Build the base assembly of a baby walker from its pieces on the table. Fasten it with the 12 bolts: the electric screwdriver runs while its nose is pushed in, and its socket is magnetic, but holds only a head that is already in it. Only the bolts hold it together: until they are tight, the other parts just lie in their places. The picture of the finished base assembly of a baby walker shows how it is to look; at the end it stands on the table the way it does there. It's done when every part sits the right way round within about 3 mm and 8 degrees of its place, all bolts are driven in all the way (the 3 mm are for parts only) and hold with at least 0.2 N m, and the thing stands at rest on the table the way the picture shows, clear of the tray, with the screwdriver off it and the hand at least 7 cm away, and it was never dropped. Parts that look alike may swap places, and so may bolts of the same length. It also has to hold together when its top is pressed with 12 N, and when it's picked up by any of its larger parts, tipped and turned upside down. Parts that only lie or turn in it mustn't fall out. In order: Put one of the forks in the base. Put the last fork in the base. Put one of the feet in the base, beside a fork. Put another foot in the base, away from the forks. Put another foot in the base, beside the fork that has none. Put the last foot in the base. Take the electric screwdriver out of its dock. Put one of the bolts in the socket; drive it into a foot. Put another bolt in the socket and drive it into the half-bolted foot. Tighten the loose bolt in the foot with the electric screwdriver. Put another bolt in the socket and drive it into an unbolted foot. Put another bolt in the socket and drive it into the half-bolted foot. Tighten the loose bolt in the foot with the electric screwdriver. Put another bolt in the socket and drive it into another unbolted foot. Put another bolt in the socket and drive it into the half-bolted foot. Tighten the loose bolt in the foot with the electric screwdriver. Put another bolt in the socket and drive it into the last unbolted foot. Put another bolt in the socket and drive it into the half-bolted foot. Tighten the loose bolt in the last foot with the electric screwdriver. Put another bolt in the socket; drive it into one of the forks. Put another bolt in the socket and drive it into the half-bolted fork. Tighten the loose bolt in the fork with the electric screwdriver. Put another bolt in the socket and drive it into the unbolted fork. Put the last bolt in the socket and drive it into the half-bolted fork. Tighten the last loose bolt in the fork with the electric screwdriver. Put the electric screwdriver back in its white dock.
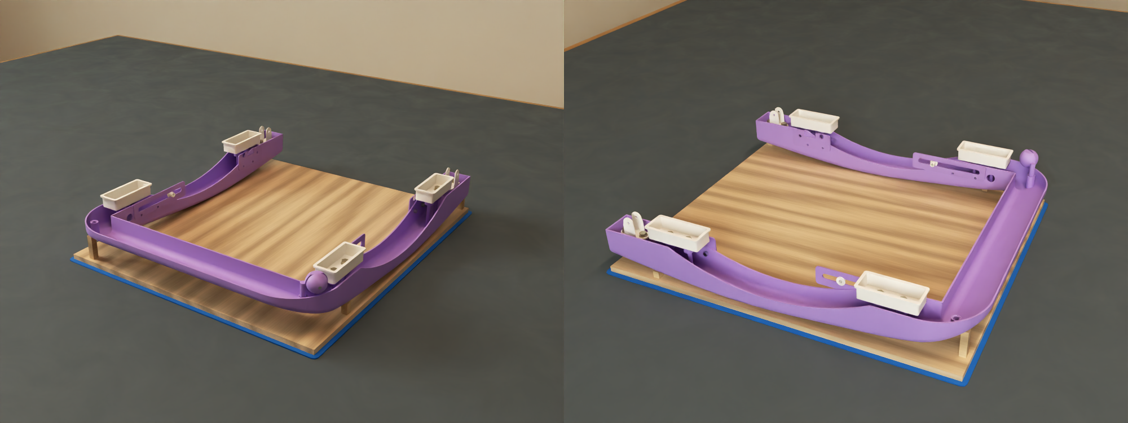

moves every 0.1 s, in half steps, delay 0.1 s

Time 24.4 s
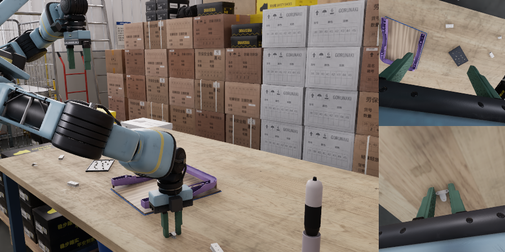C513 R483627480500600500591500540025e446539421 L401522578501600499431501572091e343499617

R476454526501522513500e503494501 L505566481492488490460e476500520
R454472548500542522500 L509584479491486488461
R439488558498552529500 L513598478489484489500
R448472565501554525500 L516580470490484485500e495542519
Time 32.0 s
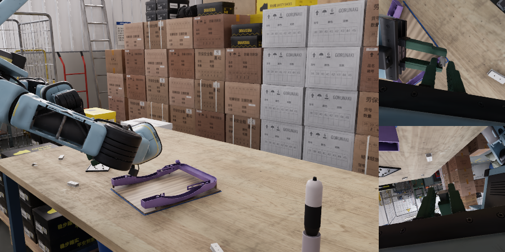C513 R414600556416542534463500407025e453560463 L414596556539590483416543533020e340544623

L500500500
L500500500500500500497
hold
L500500500500500500497
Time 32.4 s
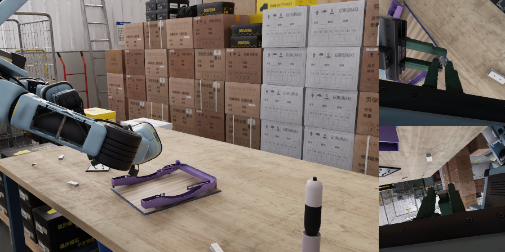C513 R414600556416542534463500407025e454560463 L414596556539590483416543533014e340544623

hold
L500500500500500500497
hold
hold
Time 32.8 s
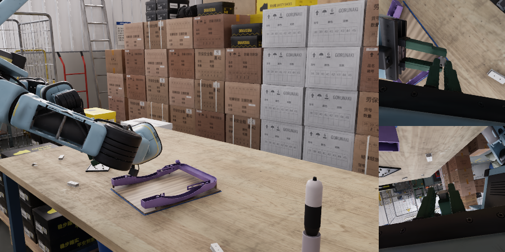C513 R414600556416542534463500407025e454560463 L414596556539590483416543533010e340544623

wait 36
R500500500500500500515
hold
hold
hold
R506498498 L498496501e503490501
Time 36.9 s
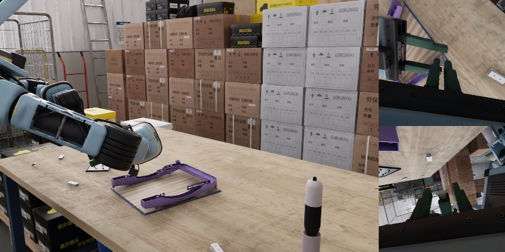C513 R414600556416542534463500407040e454560463 L414596556539590483416543533010e340544623

R521488488 L496482506503504503500
R535480474498500494500 L501474513507512506500
R529480453491500476500e513450456 L524498519512526515500
R511486434482500460500 L551532526519538523500
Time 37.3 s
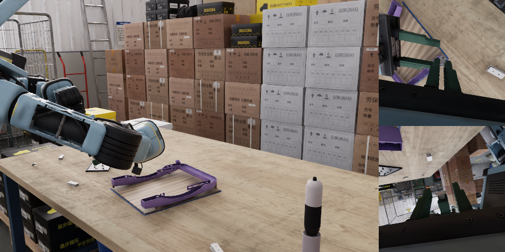C513 R419597552418546533463500407040e455555457 L414593558535592484417539540010e343539622

R499490425480500452500 L563546530523542526500
R495494425479500450500 L565546531521542526500
R495492431480500452500 L563542530520542524500
R498492439482500458500 L555538526519538521500
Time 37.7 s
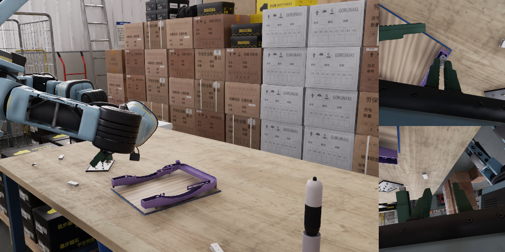C513 R419595536440576525462500407040e457542446 L427603565512599491429515569010e357539607

R499494453485500467500 L542528520516530515500
R500496468489500476500 L529518515512520510500
R499498485 L514510508506510504500
R499500496499498496500 L503504503
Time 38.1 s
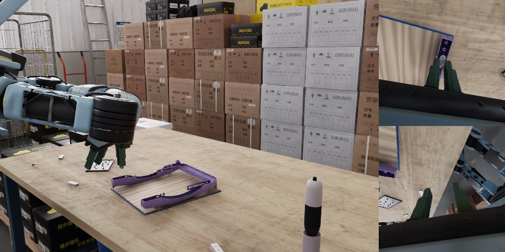C513 R419594527459589517462500407040e456539443 L435608569500600500443500582010e364540595

hold
R500500500
hold
hold
hold
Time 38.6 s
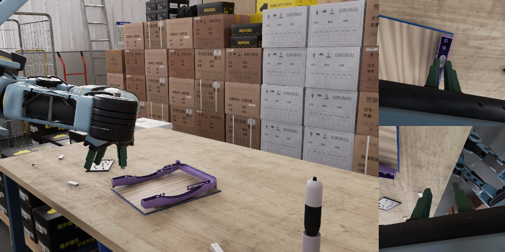C513 R419594527459590517463500407040e456539443 L436608569500600500444500583010e364540595

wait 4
L486508492
L468520484
L468532484
L485538493e495514504
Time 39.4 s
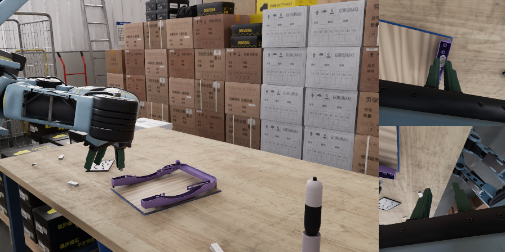C513 R419594527459590517463500407040e456539443 L431611567500600500444500583010e362542598

L495534498
L497524499
L499514498
L500506500
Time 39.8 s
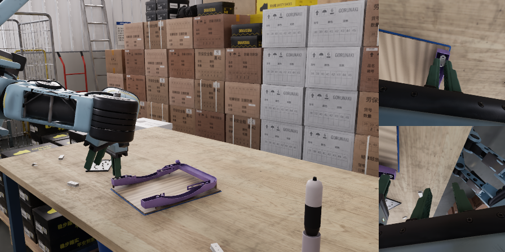C513 R419594527459590517463500407040e456539443 L430618566500600500444500583010e362545598

L500502500
hold
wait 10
L500502500500500500509
hold
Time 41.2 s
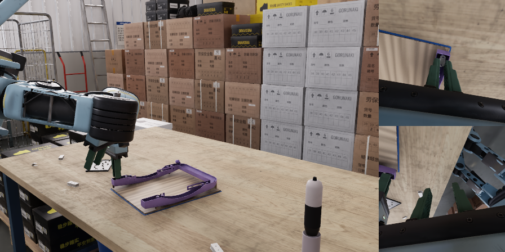C513 R419594527459590517463500407040e456539443 L430618566500600500444500583012e362545598

hold
hold
L500492500
L500476500
L500466500
